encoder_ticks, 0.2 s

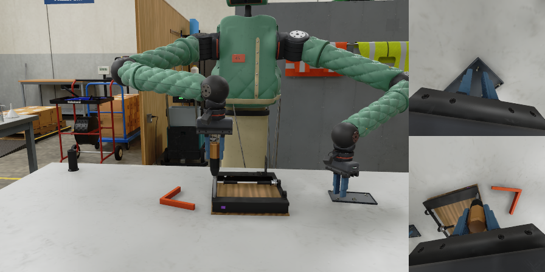R joints 76 32 -86 87 -101 86 -125, 855 -110 193, -3 0 -100, 0 -100 0, 31. L joints 59 54 -84 101 68 -74 -14, 719 326 30, 1 0 -100, -89 -45 -1, 22. Torso joints 778. Camera 1870 -38 475, -97 -10 -21, -10 99 0
2909,2413,1072,3037,898,3032,623,31,2714,2667,1096,3197,2816,1204,1887,22,778

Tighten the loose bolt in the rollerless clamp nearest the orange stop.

2906,2414,1071,3041,893,3025,625,21,2714,2667,1096,3197,2817,1204,1887,22,778
